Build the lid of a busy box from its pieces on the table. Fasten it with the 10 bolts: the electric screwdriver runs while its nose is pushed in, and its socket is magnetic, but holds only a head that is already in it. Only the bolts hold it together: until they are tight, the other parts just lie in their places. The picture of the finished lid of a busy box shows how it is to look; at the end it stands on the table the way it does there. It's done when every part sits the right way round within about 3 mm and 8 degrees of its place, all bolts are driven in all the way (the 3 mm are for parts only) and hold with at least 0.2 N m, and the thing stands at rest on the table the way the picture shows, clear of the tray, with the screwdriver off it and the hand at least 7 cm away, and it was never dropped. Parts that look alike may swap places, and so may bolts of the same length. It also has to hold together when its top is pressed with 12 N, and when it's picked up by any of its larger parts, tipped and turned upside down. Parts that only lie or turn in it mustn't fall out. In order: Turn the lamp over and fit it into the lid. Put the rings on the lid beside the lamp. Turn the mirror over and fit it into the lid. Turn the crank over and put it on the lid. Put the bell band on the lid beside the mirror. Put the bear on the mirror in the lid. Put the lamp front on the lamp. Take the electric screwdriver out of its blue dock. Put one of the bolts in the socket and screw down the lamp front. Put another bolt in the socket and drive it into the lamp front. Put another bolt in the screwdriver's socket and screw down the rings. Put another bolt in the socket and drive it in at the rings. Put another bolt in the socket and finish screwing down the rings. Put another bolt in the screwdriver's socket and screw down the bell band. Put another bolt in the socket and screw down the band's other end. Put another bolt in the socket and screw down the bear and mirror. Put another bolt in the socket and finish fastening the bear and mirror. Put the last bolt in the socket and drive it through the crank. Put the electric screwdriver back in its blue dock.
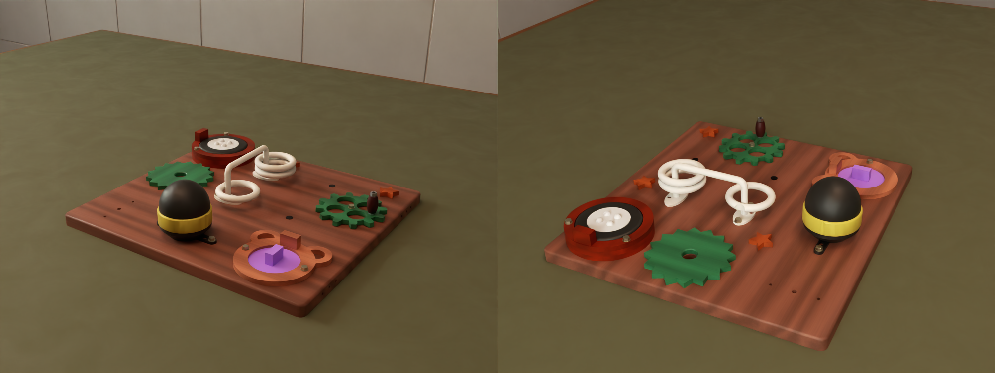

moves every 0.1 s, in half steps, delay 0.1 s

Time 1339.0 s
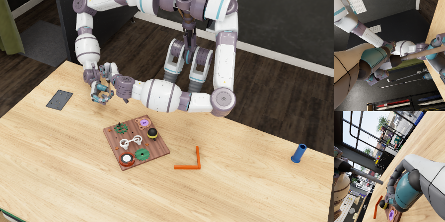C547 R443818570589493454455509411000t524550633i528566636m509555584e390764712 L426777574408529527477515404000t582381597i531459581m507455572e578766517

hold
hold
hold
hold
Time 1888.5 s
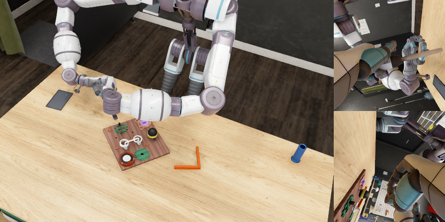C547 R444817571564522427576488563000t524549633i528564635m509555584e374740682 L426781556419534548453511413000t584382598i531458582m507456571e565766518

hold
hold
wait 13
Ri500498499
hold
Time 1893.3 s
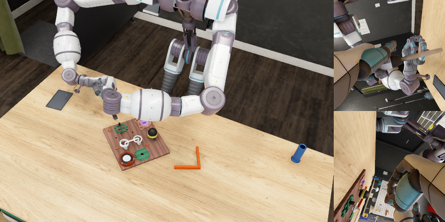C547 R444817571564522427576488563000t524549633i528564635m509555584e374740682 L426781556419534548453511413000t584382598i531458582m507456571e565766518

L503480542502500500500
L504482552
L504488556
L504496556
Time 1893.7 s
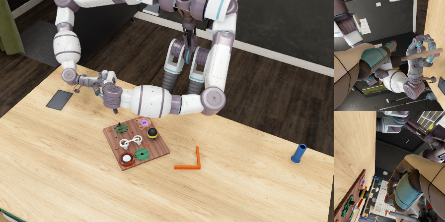C547 R444817571564522427576488563000t524549633i528564635m509555584e374740682 L427778565419534548453512413000t584382598i531458582m507456571e566767519

L504502548
L501504532
L501502520
L500502510
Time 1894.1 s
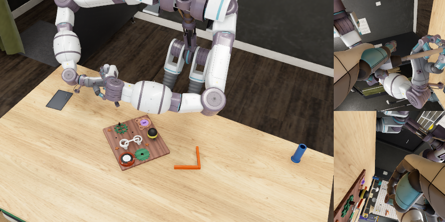C547 R444817571564522427576488563000t524549633i528564635m509555584e374740682 L427778574419534548453512413000t584382598i531458582m507456571e566769519

hold
hold
hold
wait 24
Rt499502499
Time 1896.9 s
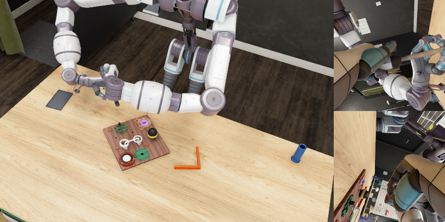C547 R444817571564522427576488563000t524549633i528564635m509555584e374740682 L427778575419533548453512413000t584382598i531458582m507456571e566769520

hold
Rt500502499
hold
hold
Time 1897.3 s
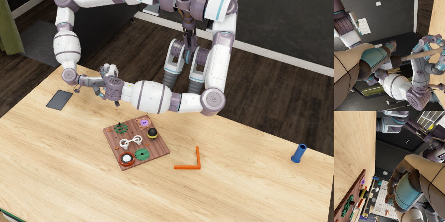C547 R444817571564522427576488563000t524549633i528564635m509555584e374740682 L427778575419533548453512413000t584382598i531458582m507456571e566769520

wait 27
L502500502
L502500504498498498500
L504502510498494498500
L508502514498492498500
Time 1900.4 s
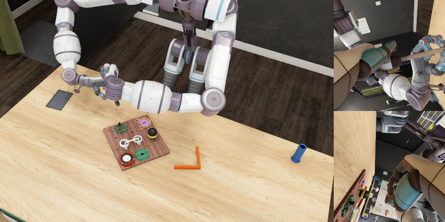C547 R444817571564522427576488563000t524549633i528564635m509555584e374740682 L427778576418534547454512412000t584382598i531458582m507456571e567769519

L508508514500492498500
L506508510
L502510504500498500500
L500506500
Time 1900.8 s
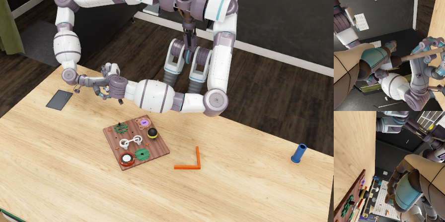C547 R444816571564522427576488563000t524549633i528564635m509555584e374740682 L428780578417534544458512410000t584382598i531458582m507456571e570771520

L500504500
L500502500
hold
hold
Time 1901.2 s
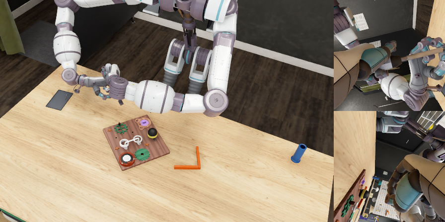C547 R444817571564522427576488563000t524549633i528564635m509555584e374740682 L428781577417534544458512410000t584382598i531458582m507456571e570771520

Rt501502499
hold
L500500502
hold
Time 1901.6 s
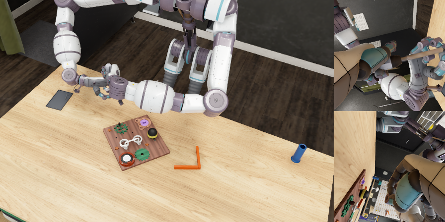C547 R444817571564522427576488563000t524549633i528564635m509555584e374740682 L428781578417534544458512410000t584382598i531458582m507456571e570771520

hold
hold
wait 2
L500500498
hold
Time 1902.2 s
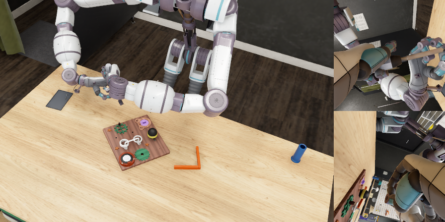C547 R444817571564522427576488563000t524549633i528564635m509555584e374740682 L428781578417534544458512410000t584382598i531458582m507456571e570771520

L500502500
L502502500
L502502500
hold
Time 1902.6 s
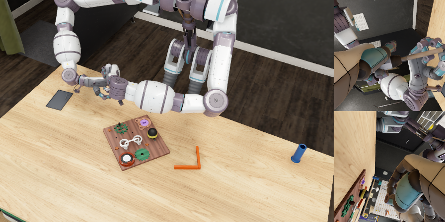C547 R444817571564522427576488563000t524549633i528564635m509555584e374740682 L428782578417534544458512410000t584382598i531458582m507456571e570771520

L500498500
R500498500 L500494500
L500490500
L502486500
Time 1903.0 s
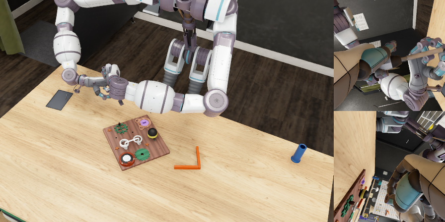C547 R444816571564522427576488563000t524549633i528564635m509555584e374740682 L428781578417534544458512410000t584382598i531458582m507456571e570771520

L502480500
L500474500
R500502500t500502499 L498472500
L498472502e496478490
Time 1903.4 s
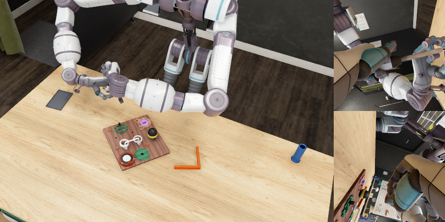C547 R444816571564522427576488563000t524549633i528564635m509555584e374740682 L428777578417534544458512410000t584382598i531458582m507456571e570770519

L500482502
hold
L502500500
hold
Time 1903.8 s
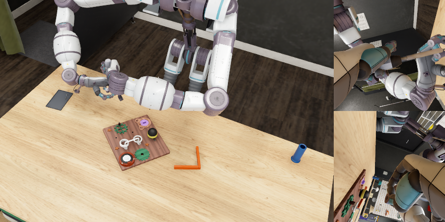C547 R444817571564522427576488563000t524549633i528564635m509555584e374740682 L428774578417534544458512410000t584382598i531458582m507456571e569767518

R500498500
hold
hold
hold
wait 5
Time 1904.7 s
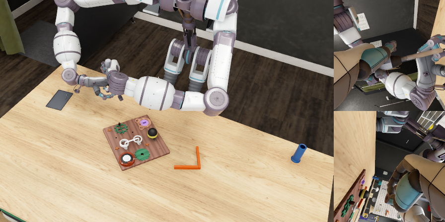C547 R444816571564522427576488563000t524549633i528564635m509555584e374740682 L428774578417534544458512410000t584382598i531458582m507456571e569767518

hold
hold
hold
hold
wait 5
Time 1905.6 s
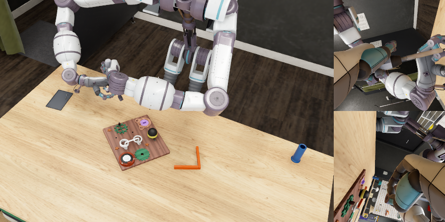C547 R444816571564522427576488563000t524549633i528564635m509555584e374740682 L428774578417534544458512410000t584382598i531458582m507456571e569767518

hold
hold
hold
hold
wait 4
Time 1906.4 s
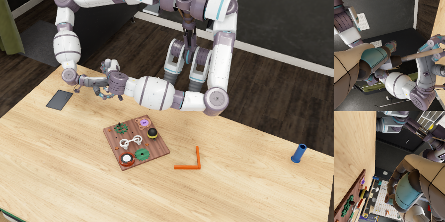C547 R444816571564522427576488563000t524549633i528564635m509555584e374740682 L428774578417534544458512410000t584382598i531458582m507456571e569767518

hold
hold
hold
hold
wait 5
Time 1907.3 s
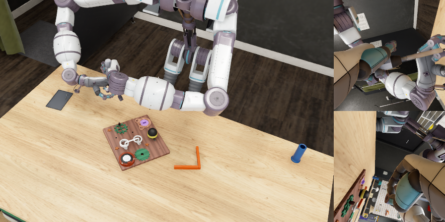C547 R444816571564522427576488563000t524549633i528564635m509555584e374740682 L428774578417534544458512410000t584382598i531458582m507456571e569767518

hold
hold
hold
hold
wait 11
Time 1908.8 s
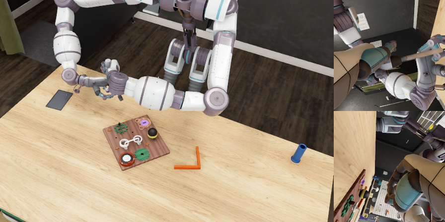C547 R444816571564522427576488563000t524549633i528564635m509555584e374740682 L428774578417534544458512410000t584382598i531458582m507456571e569767518

hold
hold
hold
hold
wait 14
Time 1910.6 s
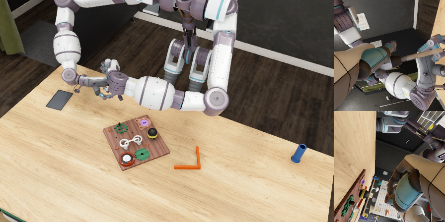C547 R444816571564522427576488563000t524549633i528564635m509555584e374740682 L428774578417534544458512410000t584382598i531458582m507456571e569767518

hold
hold
hold
hold
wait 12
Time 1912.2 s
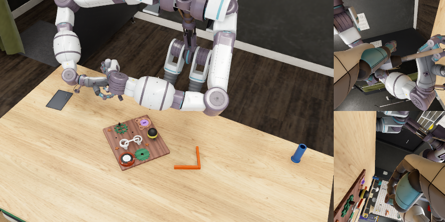C547 R444816571564522427576488563000t524549633i528564635m509555584e374740682 L428774578417534544458512410000t584382598i531458582m507456571e569767518

hold
hold
hold
hold
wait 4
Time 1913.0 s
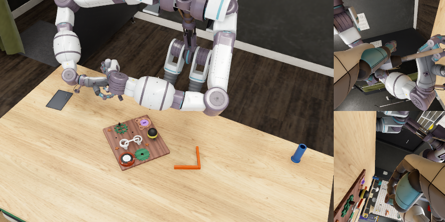C547 R444816571564522427576488563000t524549633i528564635m509555584e374740682 L428774578417534544458512410000t584382598i531458582m507456571e569767518

hold
hold
hold
hold
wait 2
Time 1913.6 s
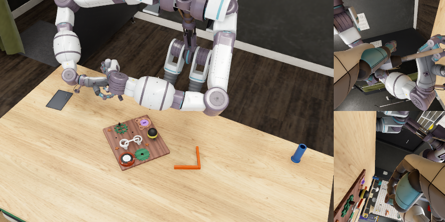C547 R444816571564522427576488563000t524549633i528564635m509555584e374740682 L428774578417534544458512410000t584382598i531458582m507456571e569767518

hold
hold
hold
hold
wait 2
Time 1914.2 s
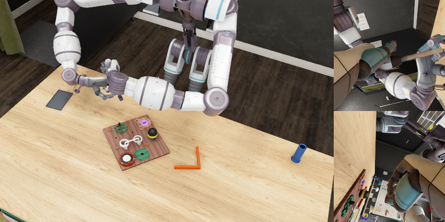C547 R444816571564522427576488563000t524549633i528564635m509555584e374740682 L428774578417534544458512410000t584382598i531458582m507456571e569767518

hold
hold
hold
hold
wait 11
